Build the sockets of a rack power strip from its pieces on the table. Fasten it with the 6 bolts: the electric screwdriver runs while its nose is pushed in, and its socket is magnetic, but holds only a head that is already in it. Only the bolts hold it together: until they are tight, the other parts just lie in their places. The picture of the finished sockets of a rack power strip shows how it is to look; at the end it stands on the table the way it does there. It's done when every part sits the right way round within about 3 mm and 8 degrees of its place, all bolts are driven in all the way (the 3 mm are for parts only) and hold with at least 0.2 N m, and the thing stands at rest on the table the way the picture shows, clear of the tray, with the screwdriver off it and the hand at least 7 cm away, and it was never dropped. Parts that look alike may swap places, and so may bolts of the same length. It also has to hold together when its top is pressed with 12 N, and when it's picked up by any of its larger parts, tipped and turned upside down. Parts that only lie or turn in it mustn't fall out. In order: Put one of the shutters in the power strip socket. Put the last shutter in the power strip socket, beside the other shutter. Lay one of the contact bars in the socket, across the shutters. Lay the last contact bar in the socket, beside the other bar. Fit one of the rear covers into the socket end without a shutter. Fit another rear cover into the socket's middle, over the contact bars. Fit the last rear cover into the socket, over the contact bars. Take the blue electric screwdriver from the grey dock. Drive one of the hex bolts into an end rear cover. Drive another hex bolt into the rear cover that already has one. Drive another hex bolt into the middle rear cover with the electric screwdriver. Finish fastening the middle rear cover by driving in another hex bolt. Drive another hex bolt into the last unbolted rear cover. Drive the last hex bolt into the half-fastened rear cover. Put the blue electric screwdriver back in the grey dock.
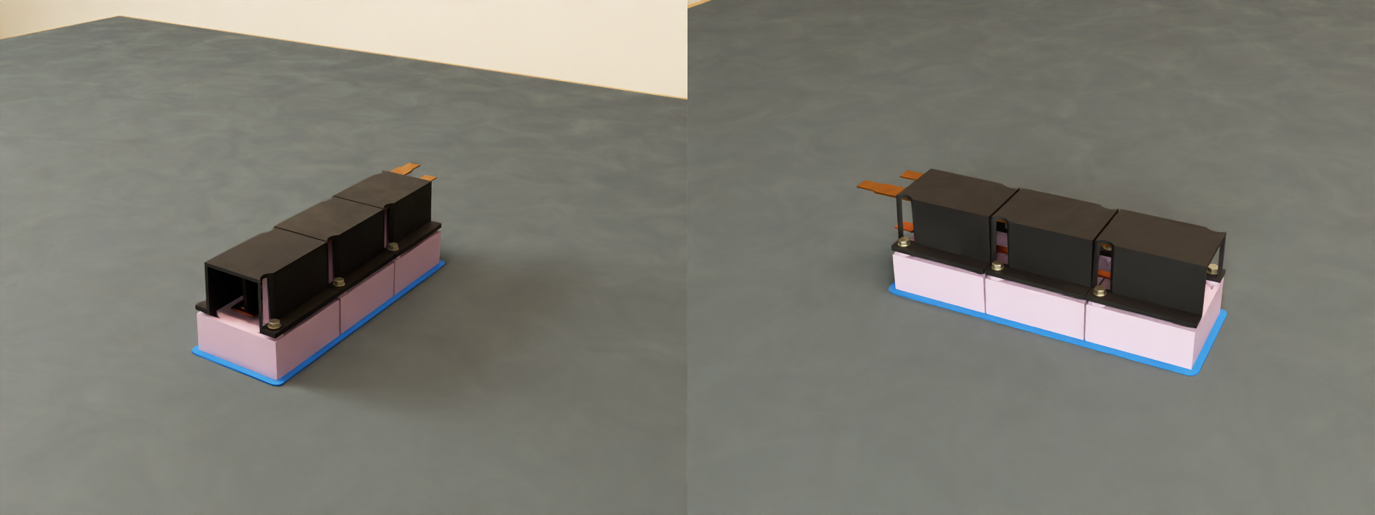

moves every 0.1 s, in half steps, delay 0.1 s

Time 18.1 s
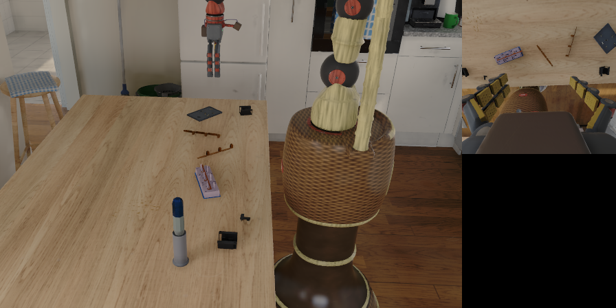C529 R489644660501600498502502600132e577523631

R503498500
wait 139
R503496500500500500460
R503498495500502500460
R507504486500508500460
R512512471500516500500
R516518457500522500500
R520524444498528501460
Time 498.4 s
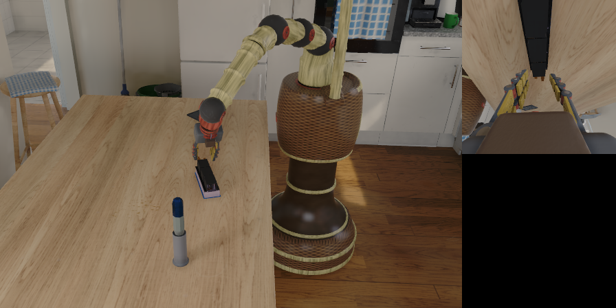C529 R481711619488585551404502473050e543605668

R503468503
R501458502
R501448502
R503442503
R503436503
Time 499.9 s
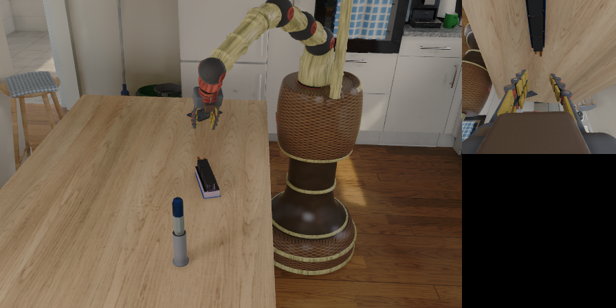C529 R480678619488585550404502473050e546591672

hold
hold
hold
B500503500
B500507500
B500513500
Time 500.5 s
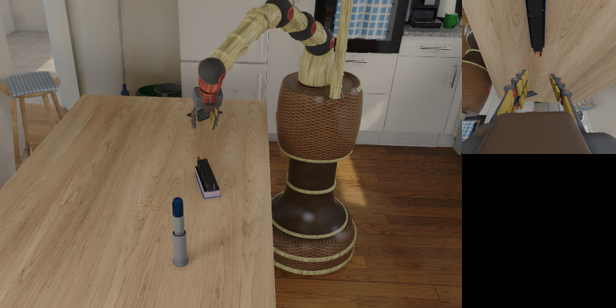C529 R480678619488585550404502473050e546591671

B500519500
B500525500
B500530500
B500534499
B500538499
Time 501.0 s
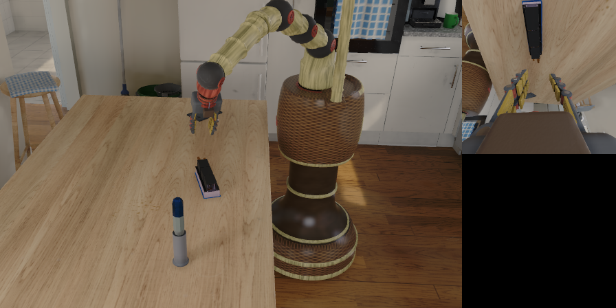C529 R480679606488585551404502473050e546591657

R502496506 B500543500
B500546500
B500549500
B500551500
B500552500
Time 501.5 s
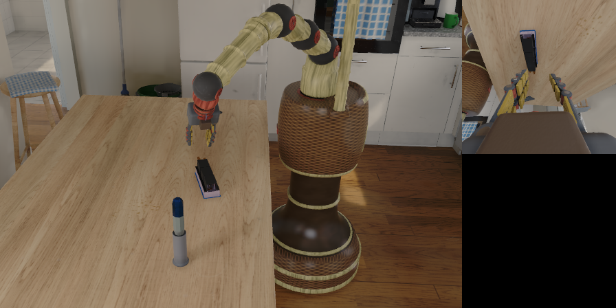C529 R479679579488585551404502473050e545591633

B500553499
B500554499
B500553500
B500551500
B500549499
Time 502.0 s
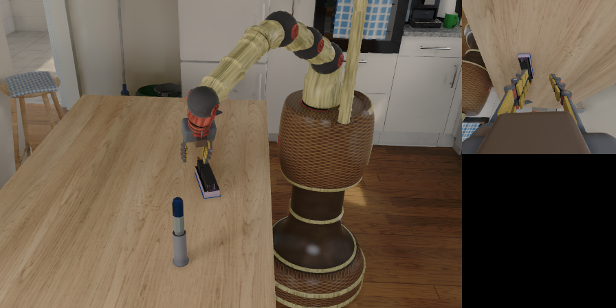C529 R478679552488585551404502474050e544591605

B500547499
B500544500
B500541500
B500537500
B500532500
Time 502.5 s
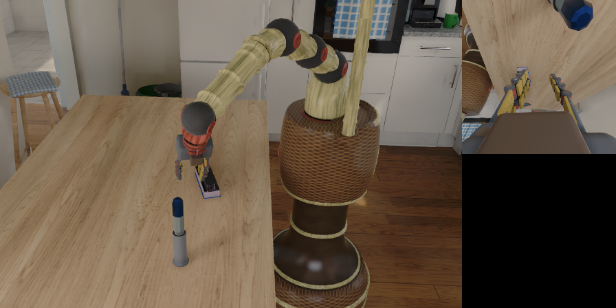C529 R477679531488585551403502474050e543590582

B500526500
B500521500
B500516500
B500510500
hold
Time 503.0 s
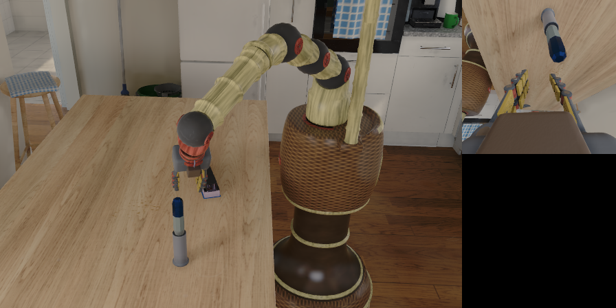C529 R477679519488585551403502474050e543590572

hold
hold
hold
hold
hold
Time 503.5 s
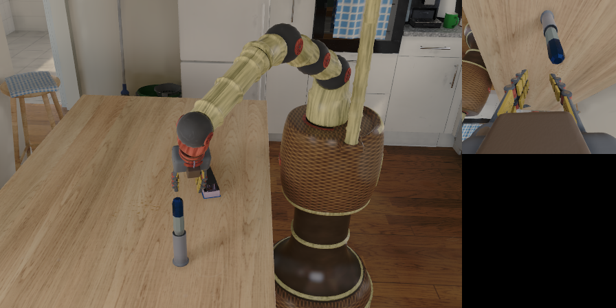C529 R477678519488585551404502474050e543591572

hold
hold
hold
hold
hold
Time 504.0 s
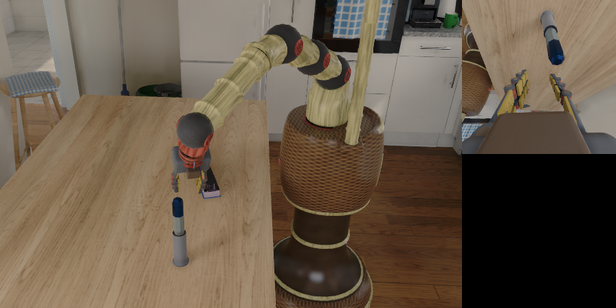C529 R477679519488585551404502474050e543591572

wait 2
R503494503500498500522
R503488500496492498500
R502480496492482496500
R501470492485470494500
R499466490482460491500
R496462485478450487500
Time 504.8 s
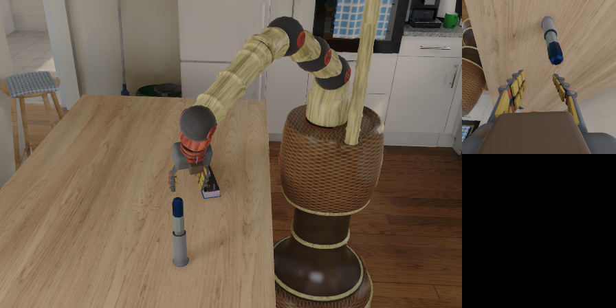C529 R477675517483589542409503458073e546580577

R493466482477444482500
R492470481478442480500
R490478479481442477500
R490486479484442475500
R490494479484444475500
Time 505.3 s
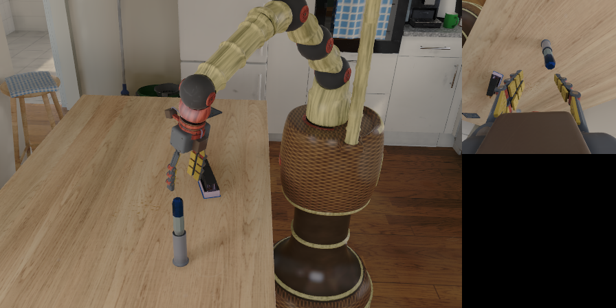C529 R475668511485598516443505418072e545571586

R492500481486448478500
R494500487487458482500
R498500491491470486500
R499498496494482492500
hold
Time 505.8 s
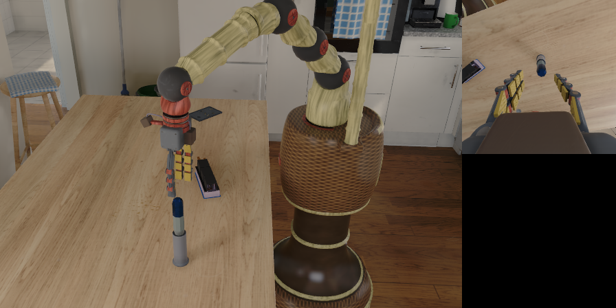C529 R473668506499600503479502402072e539575587

hold
hold
hold
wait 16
R503496503500500500486
R503498503500496500500
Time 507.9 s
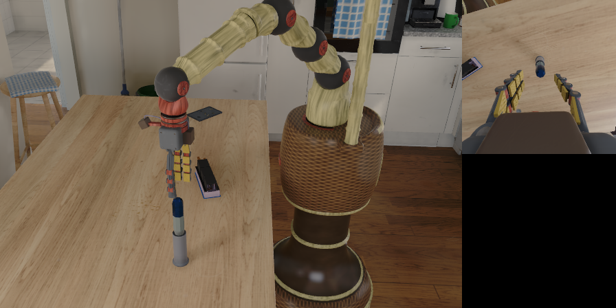C529 R473669506500600502480502402072e539575587

R501502502500490500500
R500512500500482500500
R500524500500476503500
R500536500500476503500
R502544499500480500500
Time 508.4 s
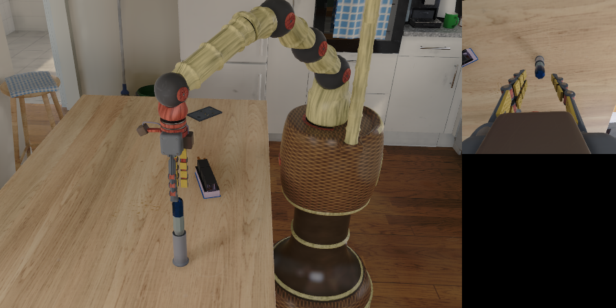C529 R473676506499600502499502400058e538577586

R503552500500486500500
R501558502
R503560503
R505560506
R505554506
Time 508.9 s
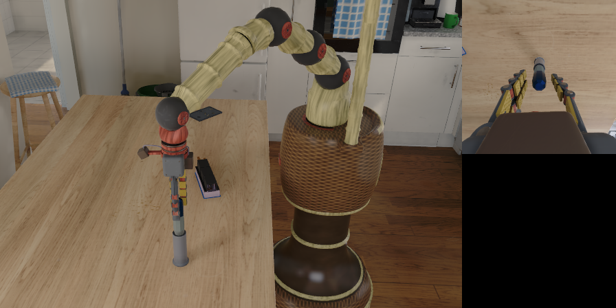C529 R473691506499600502503502400058e536583583

R504546502
R503536500
R503524500
R501508502
hold
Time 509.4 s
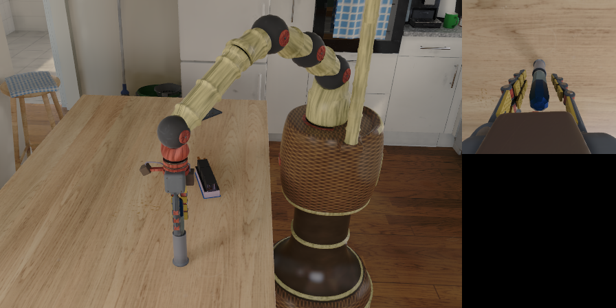C529 R473700506499600502503502400058e535587581

hold
R503496503498500501460
R503496503500500500460
R501496502500500500460
hold
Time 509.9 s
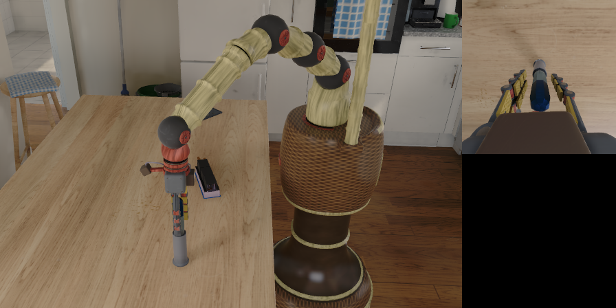C529 R473700506499600502503502400050e535587581

R503496503500500500464
hold
hold
R503496503
hold
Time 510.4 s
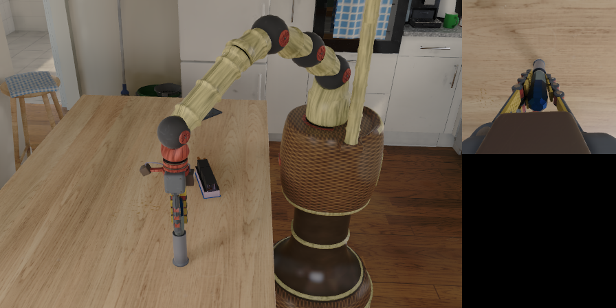C529 R473700505499600502503502400029e535587581

hold
hold
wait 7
R503488503
R505476503
R504458502
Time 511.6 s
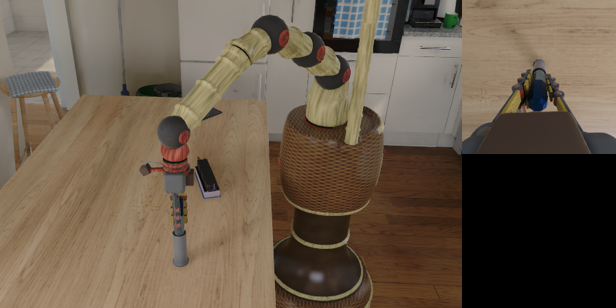C529 R473699506499600502503502400029e535586581

R503442500
R501432502
R503428503
R503424503
R504424502
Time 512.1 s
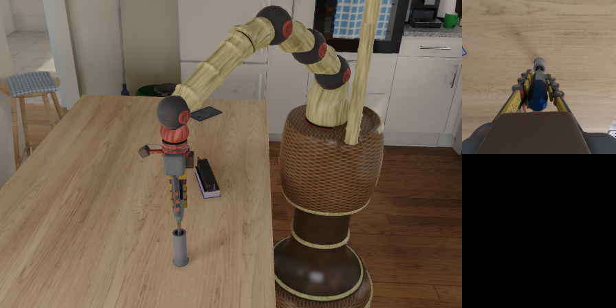C529 R473683506499600502503502400029e537579584

R504430502
R501436502
R501452502
R503470503
R503484503
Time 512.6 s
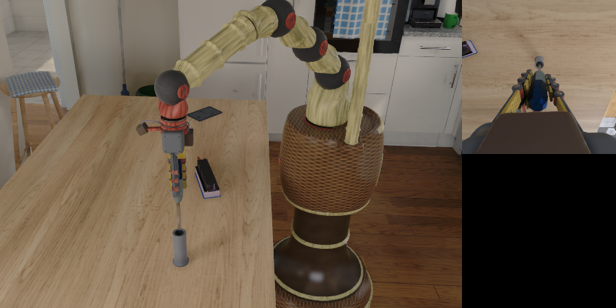C529 R473669506499600502503502400029e539576586

hold
hold
R503494503
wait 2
B500492500
B500477500
B500462501
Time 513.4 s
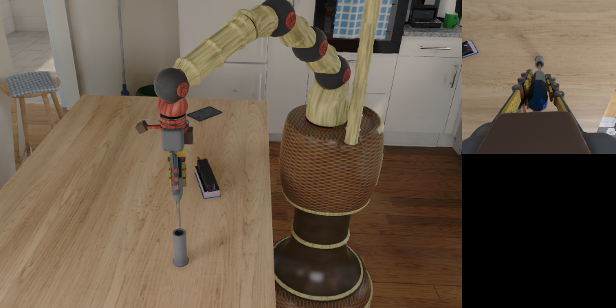C529 R473670507499600503503503400029e539575591

B500454501
B500453500
B500460500
B500474500
hold
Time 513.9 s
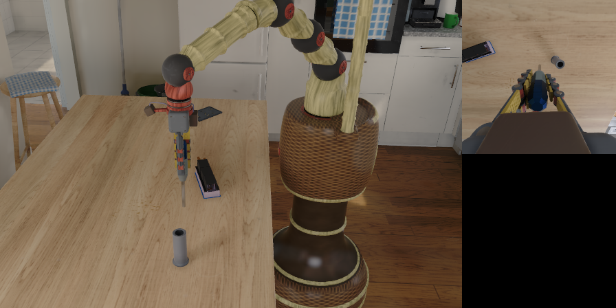C529 R474668531499600501503501400029e540576611

hold
hold
hold
hold
hold
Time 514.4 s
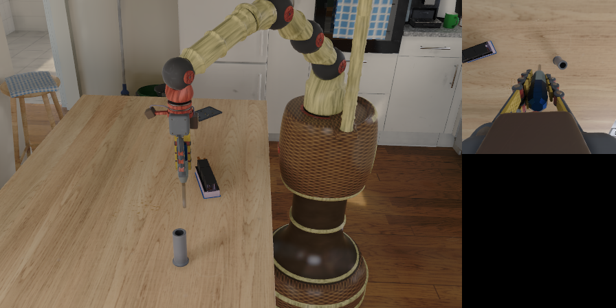C529 R474669530499600502503502400029e540575612

hold
hold
hold
hold
hold
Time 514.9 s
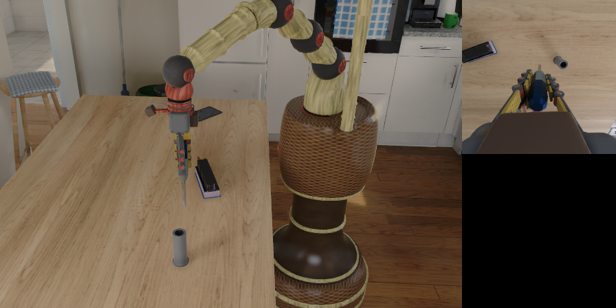C529 R474669530499600502503502400029e540576611

hold
hold
hold
R502494506500502500500
R503490516500508500500
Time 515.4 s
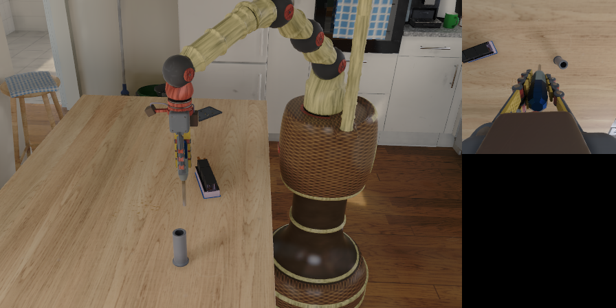C529 R474669531499600502502502400029e540575611

R502484530500516500500
R499478551500528500500
R496474569500540500500
R495474588500550500500
R496476598500556500500
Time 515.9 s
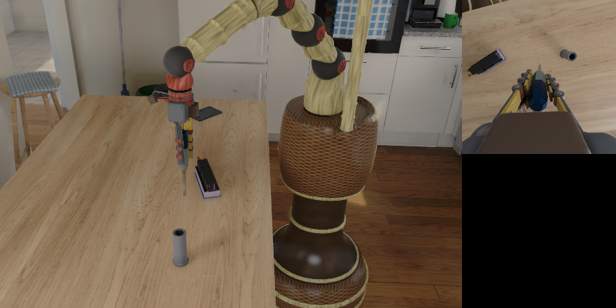C529 R473665545499600502473502404029e542565621

R496480603500558500500
R496484603502558499500
R497486602502558499500
R499488601503560500500
R496488600503560500500
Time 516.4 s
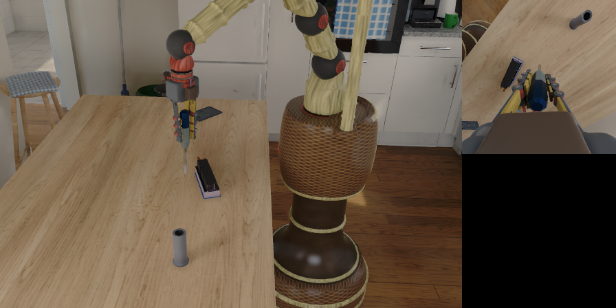C529 R470662572500600502427501432029e546552637

R496490600502558499500
R499490601502558499500
R500488599502558499500
R502488595503558500500
R499490592503560500500
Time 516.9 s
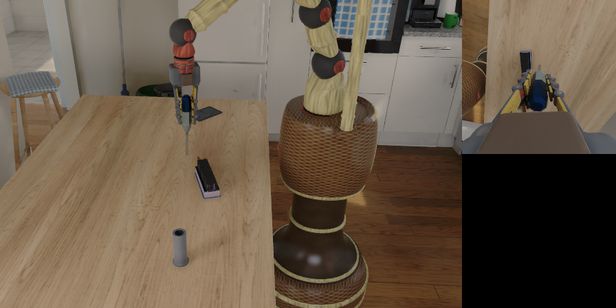C529 R469661598502600501402502480029e550545651

R495490590500560500500
R494490592500558500500
R492490599502558499500
R490492603503558500500
R489496601503560500500
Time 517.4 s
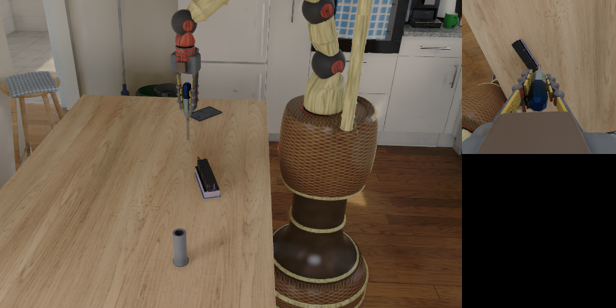C529 R466660624503600500406502534029e553541662

R490496600501560502500
R493496600500558500500
R494496602500558500500
R497498602503558500500
R499498601503558500500
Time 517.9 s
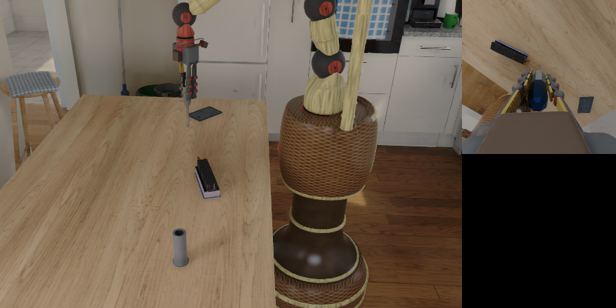C529 R463661651502600499438502578029e554539672

R499498601503560500500
R497500602500560500500
R499504601500558500500
R497506599503558500500
R496504598503558500500
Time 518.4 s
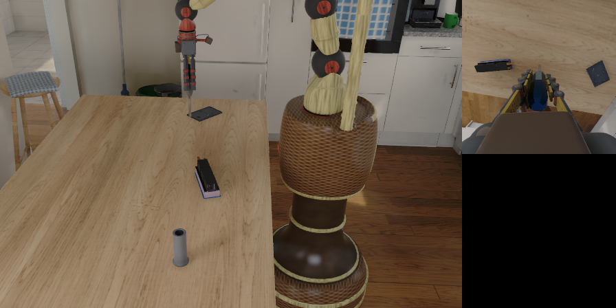C529 R463662679502600498488502599029e554539681

R493502597503558500500
R495502599502558499500
R496504598502558499500
R493508597501560502500
R493510597501560502500
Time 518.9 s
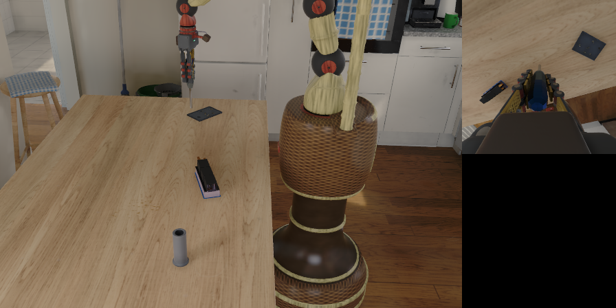C529 R461665705501600497542502591029e551541690

R496512595503558500500
R496512595503558500500
R498512593501558502500
R496510595501558502500
R495506596503558500500
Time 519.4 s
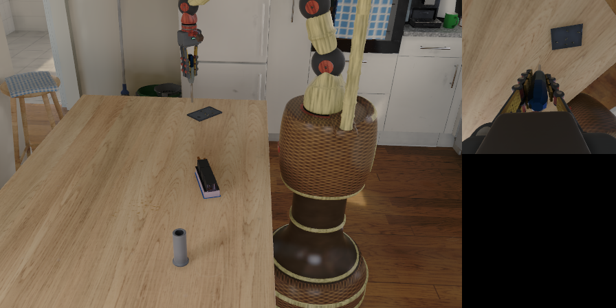C529 R460669730500600497583502555029e546545700

R493508595502558499500
R489510593500556500500
R489514593501556502500
R493516595503558500500
R499520595503558500500
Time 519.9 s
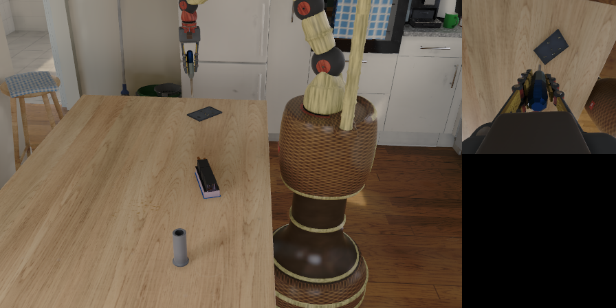C529 R458673756499600498600501505029e539552713

R499524595503556500500
R500526589501554502500
R498526578501548502500
R496522564503538500500
R496514542503526500500
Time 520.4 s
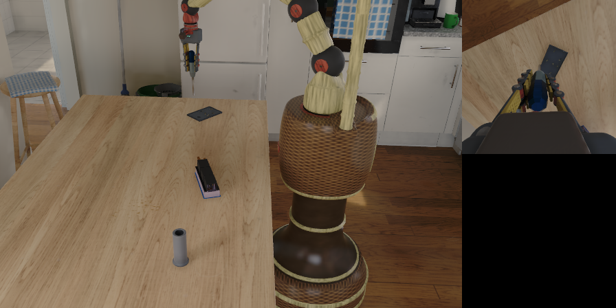C529 R458682779499600499590500457029e534562726

R499506524503516500500
R499498508501508502500
R500494500501502502500
hold
hold
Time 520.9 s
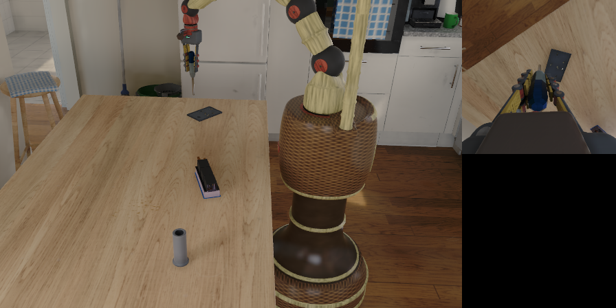C529 R457683781498600500588501452029e533564728

hold
R503494497
hold
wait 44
R503494497
R509496492500506500500
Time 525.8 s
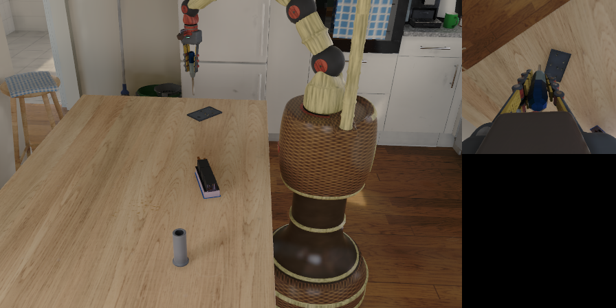C529 R458683781498600499588501453029e533564728

R518498485501512502500
R529502473501518502500
R539506462501526502500
R548514454500532500500e513476484
R555520451500536500500
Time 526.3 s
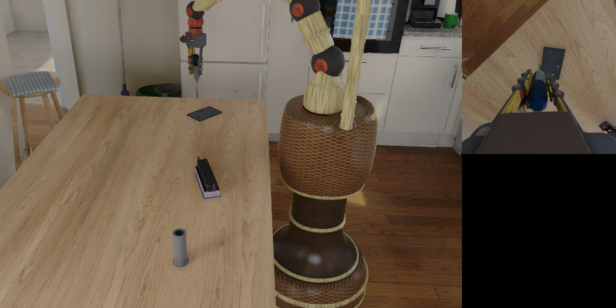C529 R467686772497600501575502434029e538558724

R555528451500538500500
R554534452500538500500
R548530457501534502500
R541522465501528502500
R531514474500518500500
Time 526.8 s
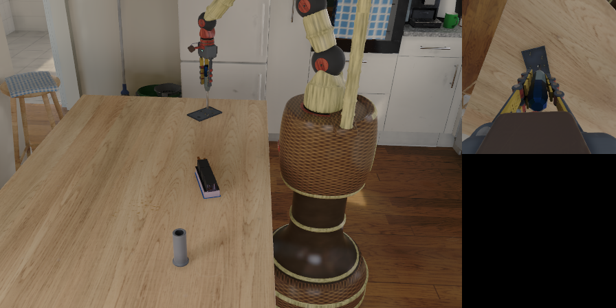C529 R478695762497600503553504415029e543553719

R521508482500512500500
R511502491
hold
hold
hold
hold
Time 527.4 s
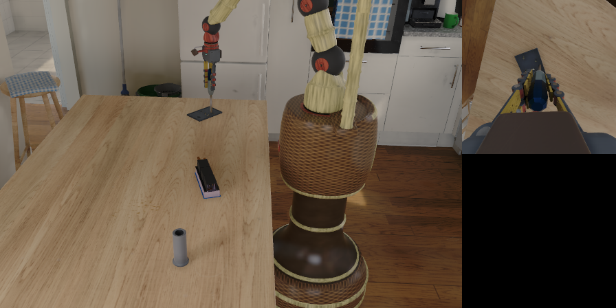C529 R481696760497600503548504413029e543552718

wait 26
R500496497
R499496496
R496498495
R493498495
R490500495
R492500494
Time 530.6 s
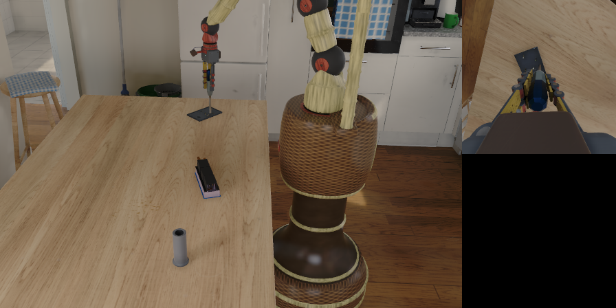C529 R479697759497600503548504413029e542553718

R495500494
R496500495
R497500497
R500500497
R502500499
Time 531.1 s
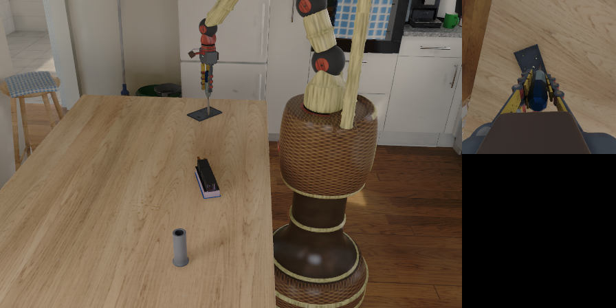C529 R477699759497600503548504413029e541554718

R502502499
R503502500
R503502500
R503496497
hold
